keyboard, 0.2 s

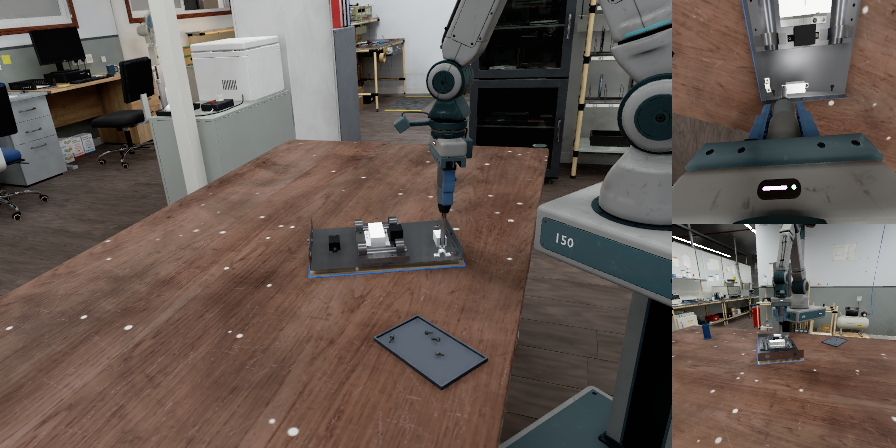R 189 365 943, -3 100 1, -2 -1 100, 34. Base. Camera 497, -3 40 92, 100 7 0

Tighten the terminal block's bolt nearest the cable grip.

> a4 r1 q2 l2 x34
